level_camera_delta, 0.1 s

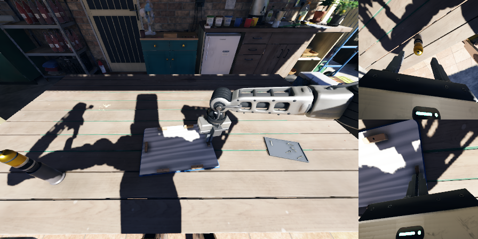R 129 438 297, 0 100 0, 99 0 16, 5. L -457 239 145, 0 100 -1, 71 0 -70, 68. Base. Head 1 47. Camera 480, 0 73 68, 100 0 0

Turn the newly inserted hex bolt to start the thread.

R500501500500535500495 L500500500 E500499
